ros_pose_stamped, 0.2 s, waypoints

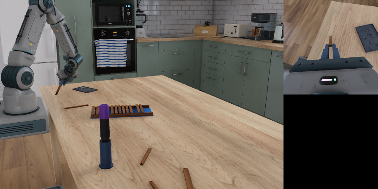R 308 343 90, -25 66 -70, 94 35 0, 11. Base. Camera 53 -1487 513, 38 89 -27, 92 -39 0
pose: {position: {x: 0.3077, y: 0.3426, z: 0.0905}, orientation: {x: -0.526, y: -0.758, z: -0.218, w: 0.318}}
gripper: {position: 0.0114}
base: {forward: 0.0000, left: 0.0000, turn_left: 0.000}

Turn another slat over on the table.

pose: {position: {x: 0.3132, y: 0.3295, z: 0.0746}, orientation: {x: -0.543, y: -0.784, z: -0.172, w: 0.248}}
gripper: {position: 0.0101}
